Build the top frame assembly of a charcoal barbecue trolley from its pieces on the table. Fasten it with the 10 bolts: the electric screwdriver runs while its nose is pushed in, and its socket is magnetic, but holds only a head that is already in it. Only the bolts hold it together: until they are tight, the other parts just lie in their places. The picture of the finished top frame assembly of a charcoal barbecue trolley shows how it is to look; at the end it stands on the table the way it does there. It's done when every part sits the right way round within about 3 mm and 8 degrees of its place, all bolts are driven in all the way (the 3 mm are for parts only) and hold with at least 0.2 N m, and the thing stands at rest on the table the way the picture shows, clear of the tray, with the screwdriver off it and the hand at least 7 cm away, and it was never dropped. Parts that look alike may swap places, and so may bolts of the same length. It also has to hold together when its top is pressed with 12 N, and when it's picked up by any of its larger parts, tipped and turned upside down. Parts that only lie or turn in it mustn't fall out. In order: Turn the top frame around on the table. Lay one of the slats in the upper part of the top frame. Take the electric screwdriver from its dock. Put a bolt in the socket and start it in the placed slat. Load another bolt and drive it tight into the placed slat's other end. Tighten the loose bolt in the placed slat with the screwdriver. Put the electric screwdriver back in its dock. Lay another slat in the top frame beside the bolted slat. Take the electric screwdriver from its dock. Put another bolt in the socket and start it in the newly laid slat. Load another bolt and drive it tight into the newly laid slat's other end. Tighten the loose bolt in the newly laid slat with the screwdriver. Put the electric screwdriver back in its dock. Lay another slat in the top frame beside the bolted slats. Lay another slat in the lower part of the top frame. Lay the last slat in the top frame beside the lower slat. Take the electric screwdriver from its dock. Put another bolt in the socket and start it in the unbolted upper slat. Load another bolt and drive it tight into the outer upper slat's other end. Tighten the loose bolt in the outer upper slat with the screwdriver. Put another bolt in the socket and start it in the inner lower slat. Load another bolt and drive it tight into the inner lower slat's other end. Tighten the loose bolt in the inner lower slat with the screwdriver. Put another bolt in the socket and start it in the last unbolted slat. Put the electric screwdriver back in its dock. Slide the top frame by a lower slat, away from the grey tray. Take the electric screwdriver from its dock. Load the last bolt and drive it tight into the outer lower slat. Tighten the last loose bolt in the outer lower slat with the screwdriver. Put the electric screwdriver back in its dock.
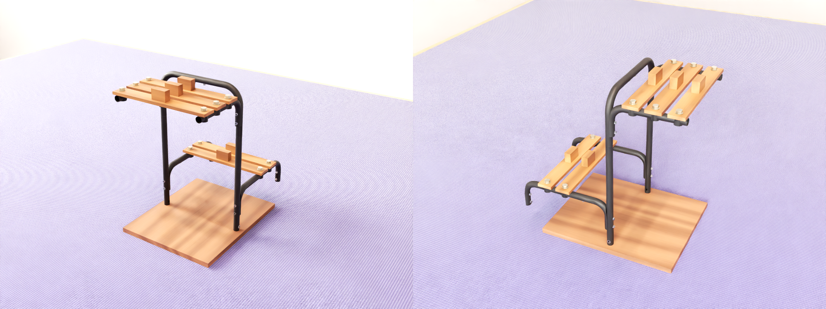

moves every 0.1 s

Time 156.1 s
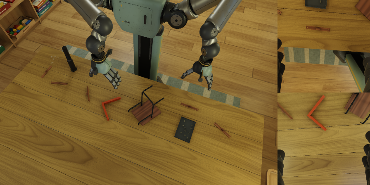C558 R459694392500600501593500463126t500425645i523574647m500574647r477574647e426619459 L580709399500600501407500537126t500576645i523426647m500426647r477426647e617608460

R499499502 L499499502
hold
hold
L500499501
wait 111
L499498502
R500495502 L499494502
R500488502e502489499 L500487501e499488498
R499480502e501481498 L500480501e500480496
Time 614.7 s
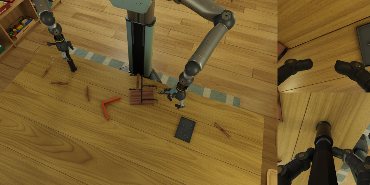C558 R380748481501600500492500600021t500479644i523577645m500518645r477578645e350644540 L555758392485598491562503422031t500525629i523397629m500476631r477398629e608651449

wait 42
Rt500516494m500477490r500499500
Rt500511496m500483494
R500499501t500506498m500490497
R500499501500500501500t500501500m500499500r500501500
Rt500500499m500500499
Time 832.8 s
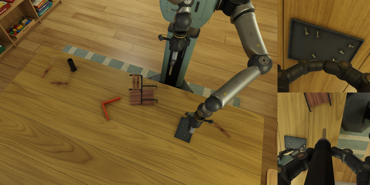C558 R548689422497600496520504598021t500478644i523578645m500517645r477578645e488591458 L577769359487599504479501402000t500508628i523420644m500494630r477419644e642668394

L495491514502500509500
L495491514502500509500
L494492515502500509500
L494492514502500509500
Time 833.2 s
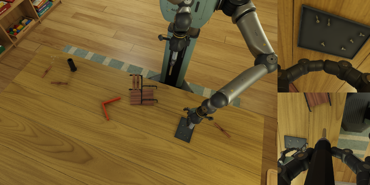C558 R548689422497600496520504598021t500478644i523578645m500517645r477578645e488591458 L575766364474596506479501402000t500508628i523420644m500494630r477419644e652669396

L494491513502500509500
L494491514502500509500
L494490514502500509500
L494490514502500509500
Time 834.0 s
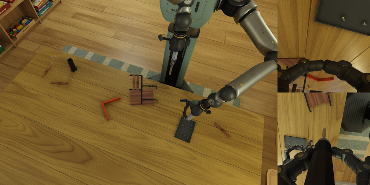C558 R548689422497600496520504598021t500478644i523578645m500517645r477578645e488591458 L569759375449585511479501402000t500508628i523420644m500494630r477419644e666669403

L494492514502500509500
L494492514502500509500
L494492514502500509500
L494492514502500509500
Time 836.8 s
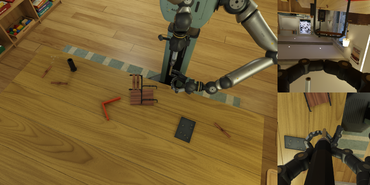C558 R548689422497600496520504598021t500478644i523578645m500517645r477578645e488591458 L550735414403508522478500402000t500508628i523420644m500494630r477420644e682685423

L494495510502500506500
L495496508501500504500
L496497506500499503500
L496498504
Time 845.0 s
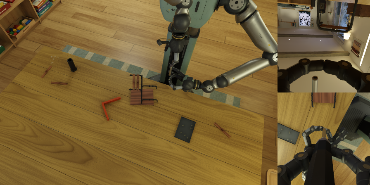C558 R548691421499600497491503600021t500478644i523578645m500517645r477578645e487591458 L547733418402500521479501402000t500508628i523417643m500495630r477417642e681689425

R500510494500505500500
R499510494499505500500
R499507496499504500500
hold
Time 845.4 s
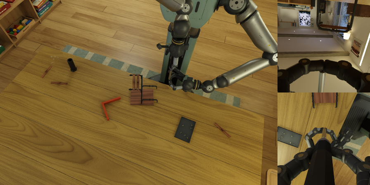C558 R548695418498600497497503600021t500478644i523578645m500517645r477578645e488594455 L547733417402500521479501402000t500508628i523417643m500495630r477417642e681689425

R500500501
R500501502
L500499501
R499501502
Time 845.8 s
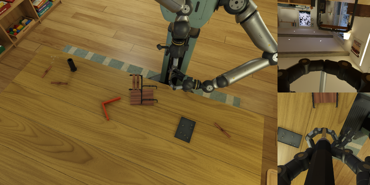C558 R548696418498600497498503600021t500478644i523578645m500517645r477578645e489595454 L547733418402500521479501402000t500508628i523417643m500495630r477417642e681689425

R499501502
R499501502
hold
hold
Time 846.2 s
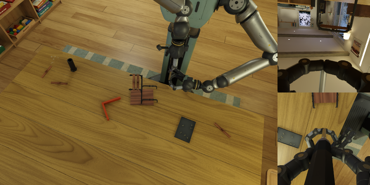C558 R548697418498600497498503600021t500478644i523578645m500517645r477578645e488595454 L547734417402500521479501402000t500508628i523417643m500495630r477417642e681689425

R499499501
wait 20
R500499502
hold
R499499503
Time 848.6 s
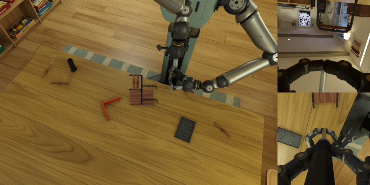C558 R548697418498600497498503600021t500478644i523578645m500517645r477578645e488595454 L547733417402500521479501402000t500508628i523417643m500495630r477417642e681689425

R499499502500497500500
R499499502500492499500
R499499501500490499500t500519493e501497501
R499499501500494500500
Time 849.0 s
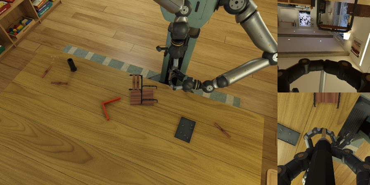C558 R547697418499600497487503599021t500478644i523578645m500517645r477578645e488594454 L547733417402500521479501402000t500508628i523417643m500494630r477417642e681689425

R501499501500501500500
R501499502500508500500
R501499502500512500500
R500499502500514500500
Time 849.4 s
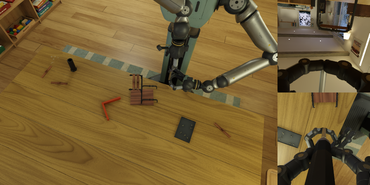C558 R548697418499600498500502600021t500478644i523578645m500517645r477578645e489595454 L547733417402500521479501402000t500508628i523417643m500494630r477417642e681688425

R499499502500512500500
hold
R499499502500499500500
R499499502500492500500
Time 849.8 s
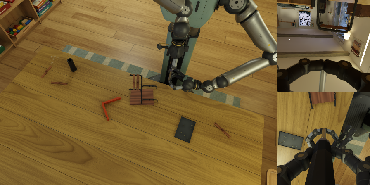C558 R548697418498600498505502600021t500478644i523578645m500517645r477578645e488595453 L547733417402500521479501402000t500508628i523417643m500494631r477417642e681688425

R499499502500490500500
hold
hold
hold
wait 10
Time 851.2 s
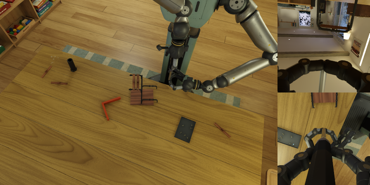C558 R548697418499600498498502600021t500478644i523578645m500517645r477578645e488595454 L547733417402500521479501402000t500508628i523417643m500494631r477417642e681688425

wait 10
R500498501
R500497502
R499495502
R499492502
R500488504
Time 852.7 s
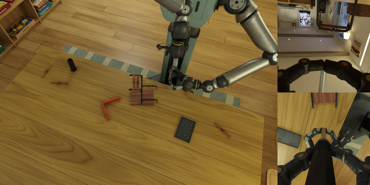C558 R548696418499600498498502600021t500478644i523578645m500517645r477578645e488594454 L547733417402500521479501402000t500508628i523417643m500494631r477417642e681688425

R501484507
R501484509 Lt500498499m500504497
R500487509 Lt500498499i500501500r500501501
R499499501 Lr500502501
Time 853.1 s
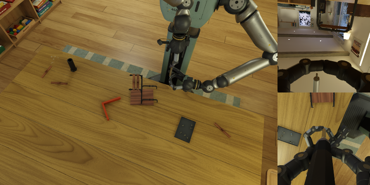C558 R548690421499600498498502600021t500478644i523578645m500517645r477578645e487591457 L547733417402500521479501402000t500507628i523417643m500496630r477417643e681688425

Li500502501r500503501
Li500502501
hold
hold
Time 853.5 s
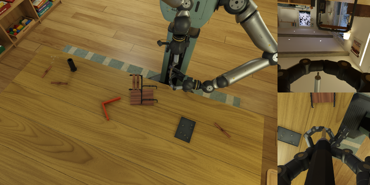C558 R548691419499600498498502600021t500478644i523578645m500517645r477578645e488592456 L547733417402500521479501402000t500507628i523419644m500496630r477420644e681688425

hold
hold
hold
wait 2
R500497503
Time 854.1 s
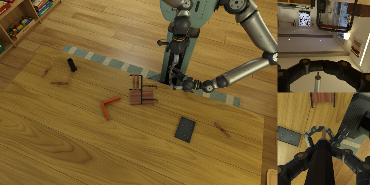C558 R548691420499600498498502600021t500478644i523578645m500517645r477578645e488592456 L547733417402500521479501402000t500507628i523419644m500496630r477420644e681688425

R500496504
R499494505
R499493505
R499494504
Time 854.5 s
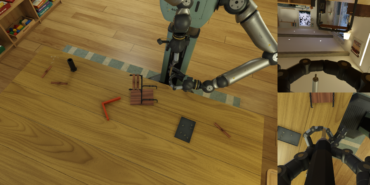C558 R548690421499600498498502600021t500478644i523578645m500517645r477578645e487591457 L547733417402500521479501402000t500507628i523419644m500496630r477420644e681688425

hold
hold
hold
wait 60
R498498502 L501499500500500499500
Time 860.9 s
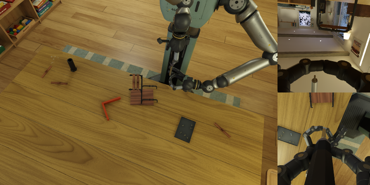C558 R548689421499600498498502600021t500478644i523578645m500517645r477578645e487591458 L547733417402500521479501402000t500507628i523419644m500496630r477420644e681688425

R493498504 L505497498499500497500
R485497506 L510495495498500493500
R474498508 L518493492497500487500
R465499510 L526491487496500482500
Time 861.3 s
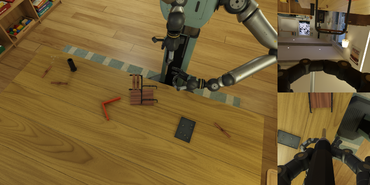C558 R540689423499600498498502600021t500478644i523578645m500517645r477578645e481591461 L554732414403515520480501402000t500507628i523419644m500496630r477420644e685681424

R458501512500501500500 L532490482495500478500
R454503513500502500500e466503524 L537489478495500475500
R454504513 L538489478495501475500
R452505512500502500500 L539489477494501474500
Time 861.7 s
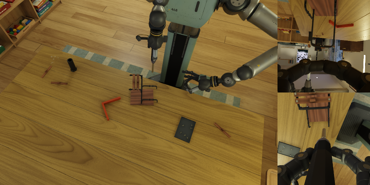C558 R520691428499600498500502600021t500478644i523578645m500517645r477578645e466593471 L570728404415549518480500402000t500507628i523419644m500496630r477420644e694664425

R453506512 L537490479494501474500
R454506512500501500500e473508526 L537489478495500474500
R458506510500502500500 L537489478495500474500
R464506508 L538489477494501474500
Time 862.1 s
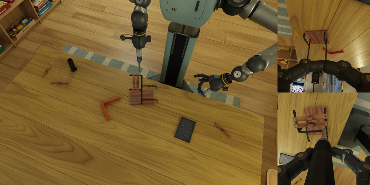C558 R501694432500600498503502600021t500478644i523578645m500517645r477578645e453597482 L588725394440579512480500402000t500507628i523419644m500496630r477420644e695655424

R475505507 L537490476495501473500
R485503504 L534490477495500474500
R494501502 L528491482496500479500e480492477
R499500502500500501500 L523492485496501482500e482487480
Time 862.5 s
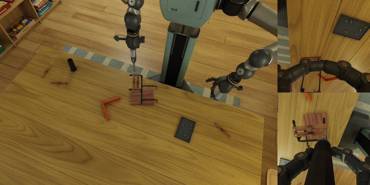C558 R495696433499600498503502600021t500478644i523578645m500517645r477578645e449600487 L603721385469595506480500402000t500507628i523419644m500496630r477420644e689652416

R501499502 L521494487497500483500e483480481
Re503498498 L519495489497500484500e483472483
L520493489497500485500e483464486
R500498501e501496497 L518493489497500486500e484464488
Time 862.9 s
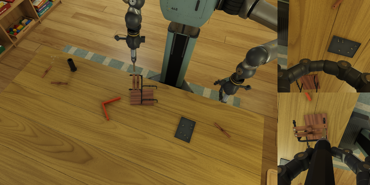C558 R496696433499600498503502600021t500478644i523578645m500517645r477578645e450598486 L612719379491600502480500402000t500507628i523419644m500496630r477420644e683641410

L514498493498500489500e485474491
L510497496498500492500
L505496499e493491496
hold
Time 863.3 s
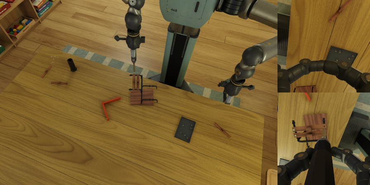C558 R496696433499600498503502600021t500478644i523578645m500517645r477578645e450599487 L616718377500600500480500402000t500507628i523419644m500496630r477420644e679633408

hold
hold
hold
hold
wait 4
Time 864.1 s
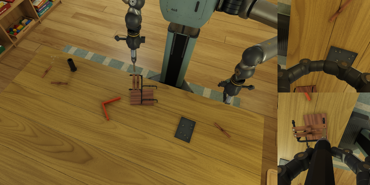C558 R496696433499600498503502600021t500478644i523578645m500517645r477578645e450599487 L616718377500600500480500402000t500507628i523419644m500496630r477420644e679633408

hold
hold
hold
hold
hold
hold
hold
hold
hold
hold
hold
hold
hold
hold
hold
hold
hold
hold
hold
hold
hold
hold
hold
hold
hold
hold
hold
hold
hold
hold
Rt500520492
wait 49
R499500501
R499502501
R498504501
R498506501
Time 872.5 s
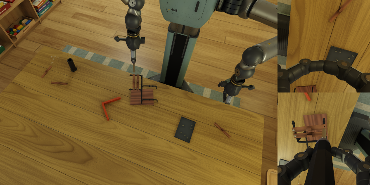C558 R495698433499600498503502600021t500478644i523578645m500517645r477578645e449600486 L616718377500600500480500402000t500507628i523419644m500496630r477420644e679633408

R498506501
R499504502
R499501502
hold
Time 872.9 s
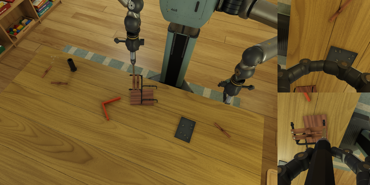C558 R494700433499600498503502600021t500478644i523578645m500517645r477578645e449602486 L616718377500600500480500402000t500507628i523419644m500496630r477420644e679633408

hold
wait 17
R501499502
R501500502m500471485
hold
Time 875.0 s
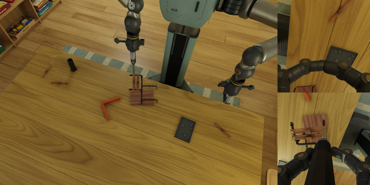C558 R495700433499600498503502600021t500478644i523578645m500517645r477578645e449602486 L616718377500600500480500402000t500507628i523419644m500496630r477420644e679633408

R500500501
R500501501
hold
R500500502
